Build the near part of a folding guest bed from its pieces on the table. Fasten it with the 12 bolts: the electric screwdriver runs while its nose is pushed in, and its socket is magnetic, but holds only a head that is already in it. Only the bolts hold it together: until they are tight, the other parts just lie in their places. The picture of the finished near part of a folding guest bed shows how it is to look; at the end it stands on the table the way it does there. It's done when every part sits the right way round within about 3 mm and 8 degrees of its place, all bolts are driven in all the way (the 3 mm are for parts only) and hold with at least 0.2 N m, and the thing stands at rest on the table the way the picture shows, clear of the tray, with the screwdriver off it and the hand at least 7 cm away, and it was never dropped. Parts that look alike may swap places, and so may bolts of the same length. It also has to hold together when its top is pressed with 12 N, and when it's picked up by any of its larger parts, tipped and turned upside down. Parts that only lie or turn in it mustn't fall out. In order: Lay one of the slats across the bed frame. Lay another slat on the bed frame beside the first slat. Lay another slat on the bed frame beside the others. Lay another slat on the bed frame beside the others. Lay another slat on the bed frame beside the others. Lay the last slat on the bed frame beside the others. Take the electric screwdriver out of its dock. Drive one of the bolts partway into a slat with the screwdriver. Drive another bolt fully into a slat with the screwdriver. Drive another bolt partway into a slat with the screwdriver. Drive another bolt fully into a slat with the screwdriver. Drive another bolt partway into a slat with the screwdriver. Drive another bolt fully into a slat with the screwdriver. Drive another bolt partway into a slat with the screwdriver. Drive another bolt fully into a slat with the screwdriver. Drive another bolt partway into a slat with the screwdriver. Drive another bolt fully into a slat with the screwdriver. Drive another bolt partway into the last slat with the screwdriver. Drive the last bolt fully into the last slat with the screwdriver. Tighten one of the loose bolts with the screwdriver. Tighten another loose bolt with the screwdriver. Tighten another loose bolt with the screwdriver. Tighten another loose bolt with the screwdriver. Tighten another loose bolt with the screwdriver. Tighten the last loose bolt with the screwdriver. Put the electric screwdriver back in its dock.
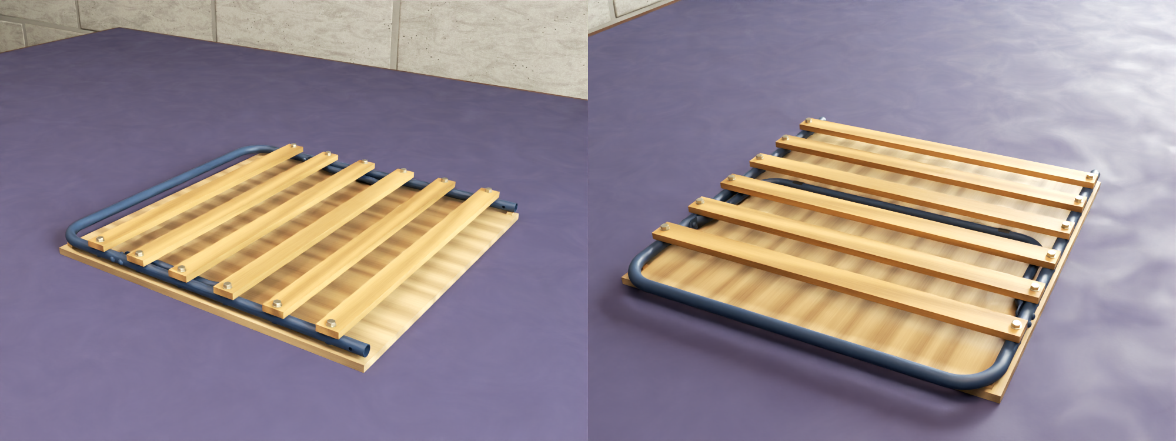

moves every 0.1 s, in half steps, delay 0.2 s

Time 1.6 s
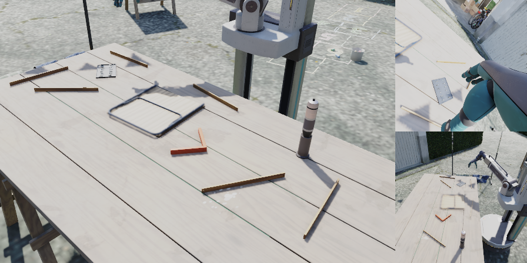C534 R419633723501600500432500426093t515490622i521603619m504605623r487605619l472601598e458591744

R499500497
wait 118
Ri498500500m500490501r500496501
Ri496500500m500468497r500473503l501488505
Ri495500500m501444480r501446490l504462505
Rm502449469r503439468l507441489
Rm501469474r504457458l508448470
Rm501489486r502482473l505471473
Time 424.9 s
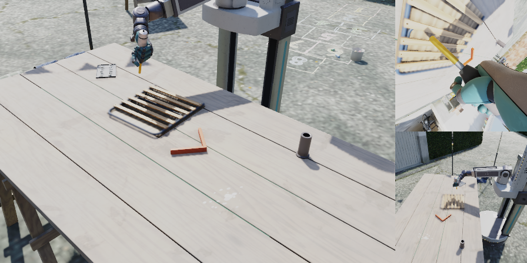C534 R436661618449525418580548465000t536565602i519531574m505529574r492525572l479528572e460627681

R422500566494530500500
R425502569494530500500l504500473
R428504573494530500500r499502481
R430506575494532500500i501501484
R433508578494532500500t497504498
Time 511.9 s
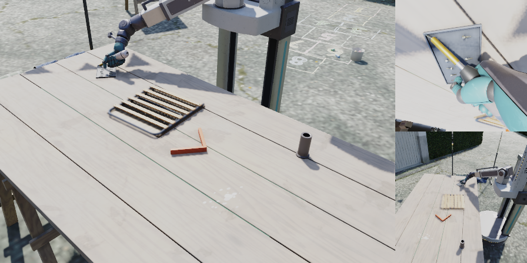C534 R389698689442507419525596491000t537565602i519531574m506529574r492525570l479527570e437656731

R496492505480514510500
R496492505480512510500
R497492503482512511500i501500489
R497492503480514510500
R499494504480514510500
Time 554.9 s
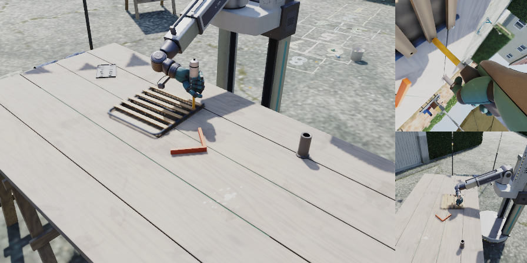C534 R505681586537514408588526539000t536565602i519531573m505529574r491526570l479527570e477654640

Rl504501480
hold
Ri501500488
Rm501500498
R497498501
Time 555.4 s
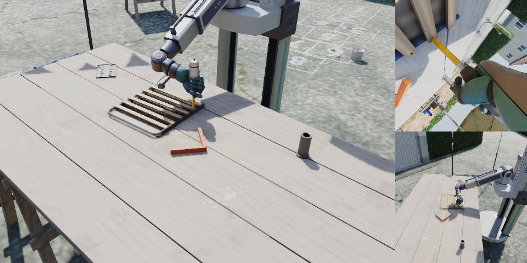C534 R505681586537514408588526539000t536565602i519531573m505529574r491526570l479527570e477654640

R500498500501500503500
R508504494506500513500m500499498
R516506491512500521500r501503483
R519506488514500526500
R520506486516500527500
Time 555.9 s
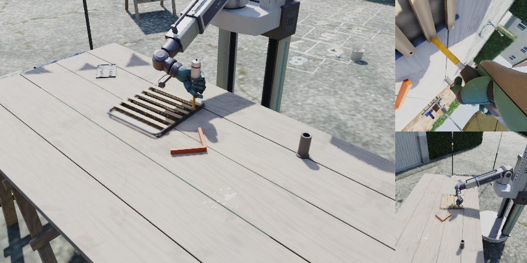C534 R507682585536519409587530540000t536565602i519531574m506529574r492526570l479527570e478652639

R519506488517500529500r500503483
R521510488517500529500
R520516490519500530500m499500498
R516514491519500526500
R508508496510500514500
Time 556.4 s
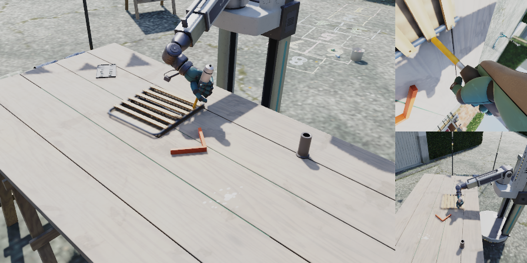C534 R512686581529540413577544545000t536565602i519531574m506529574r492526570l479527570e488644634

R500500500
R497498501502500501500t499504498l503500481
hold
R497498501
Rm501500498
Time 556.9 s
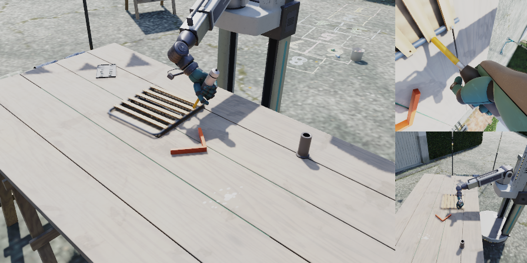C534 R514688580525547415573549548000t537565602i519531574m505529574r492526570l479527570e494641631

hold
Rr499503483
hold
Ri501500487
Rt498505497
Rr500503483
hold
Rl504501481
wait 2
Rm499500498
hold
Rt497505498
hold
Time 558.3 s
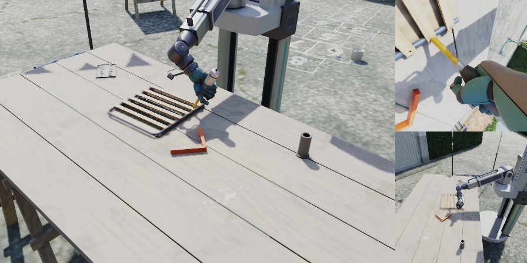C534 R514688580525547415573548548000t537565601i519531574m505529574r492526570l479527570e494641631

hold
hold
Rm501500498
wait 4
Rl503500481
hold
hold
Rt498505497r501503483
Ri500500487
hold
R497494501r500503483
R497480503m499500498
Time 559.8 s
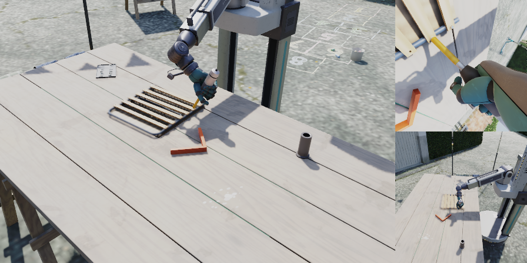C534 R514688580525547415573548548000t537565602i519531574m506529574r492526570l479527570e494641631

R489462507500502500500
R466450518498512499500
R441446530496522501500
R426448542494528500500
R420456548492532499500t497505496
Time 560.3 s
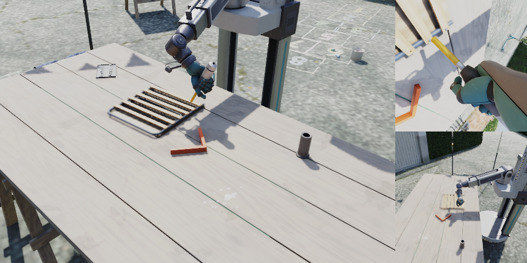C534 R509680583520546413576549543000t537565602i519531574m505529574r492526570l479527570e492636634

R412464546491532501500m501500499
R407468542491532501500
R405470537491532501500t498504498
R402474534493532502500i501500487m500500498r499503483l504501481
R400478531494532500500
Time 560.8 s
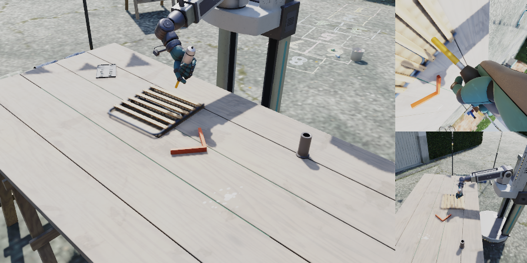C534 R487670594495539408584551517000t536566601i519531574m506529574r492526570l479527570e483628652

R400480531494532500500
R402482534493532502500
R403484536493530502500r500503483
R404488539494530500500
R405490543494530500500
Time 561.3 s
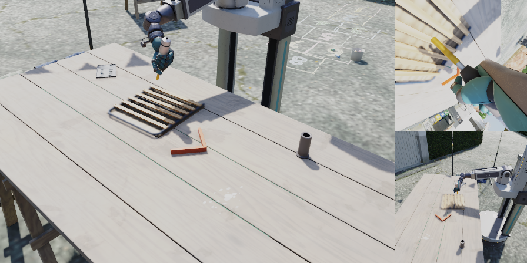C534 R460664603470532410585552490000t536566601i519531574m506529574r491526570l479527570e472626665

R407492548493530502500t498503498
R408494553493530502500
R411496556492530499500t498503499
R411498560494532500500
R415500564494532500500
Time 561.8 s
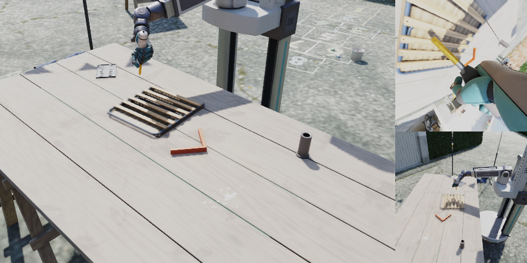C534 R436662615447526419579551465000t536565601i519531574m506529574r492526570l479527570e462626677

R418500567494532500500l503500481
R421502568494530500500
R423504571494532500500t498504498
R426508574493532502500
R431510578494532500500
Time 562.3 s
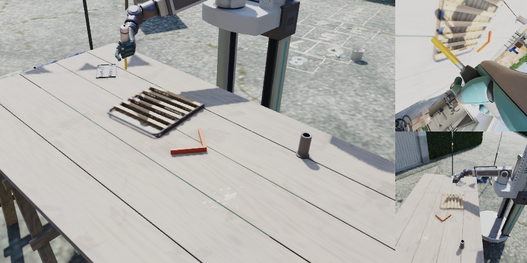C534 R414661633428520434566547442000t536565602i519531574m506529574r492526570l479527570e455629690

R436514582494534500500
R440514583492534499500
R443518584492534499500
R445522587494534500500
R450526589494536500500i501501487
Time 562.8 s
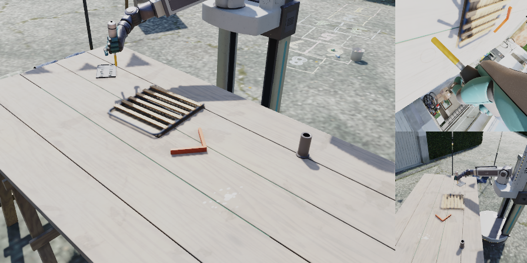C534 R396664655412515456546542422000t536565602i519531573m506529574r492526570l479527570e451634703

R457528589492536499500
R460530590492536499500t498505497
R461534588492536499500
R458540585492536497500
R456546578492534497500
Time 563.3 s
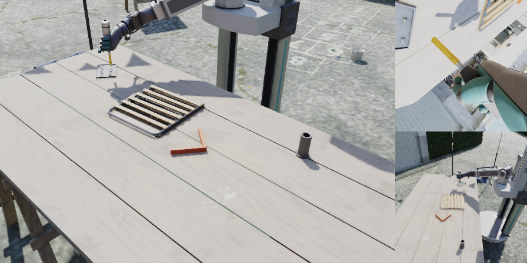C534 R384671679402512483520535408000t536565602i519531573m506529574r492526569l479527570e450642715

R456544565494530498500
R462540550496524499500r501503483l504501481
R472530533496516499500
R482520521498512499500
R489512513499508497500
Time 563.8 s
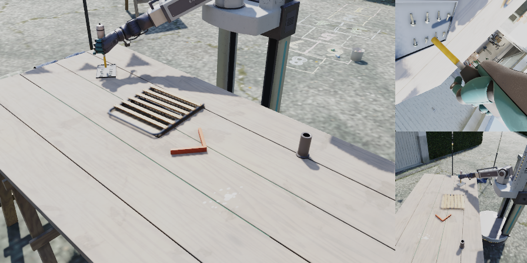C534 R373681698401512508496528404000t536565602i519532573m506529574r492526569l479527570e446652722

R494508506m500499498r500503483
R495504502
R498502499501502498500
Rt498504498
R501500498499500497500
